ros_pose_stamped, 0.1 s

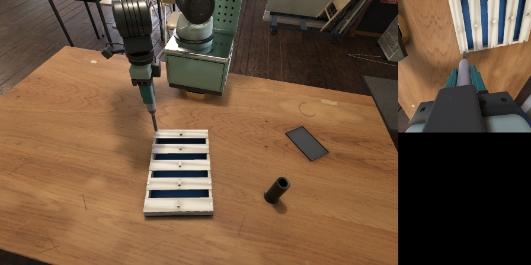R 353 -85 233, 1 0 -100, 97 25 1, 30. Camera 777 154 651, -61 -11 -79, -22 97 4
pose: {position: {x: 0.3527, y: -0.0853, z: 0.2328}, orientation: {x: 0.614, y: 0.790, z: 0.002, w: 0.002}}
gripper: {position: 0.0303}

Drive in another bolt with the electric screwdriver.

pose: {position: {x: 0.3531, y: -0.0913, z: 0.2288}, orientation: {x: 0.614, y: 0.790, z: 0.003, w: 0.001}}
gripper: {position: 0.0000}
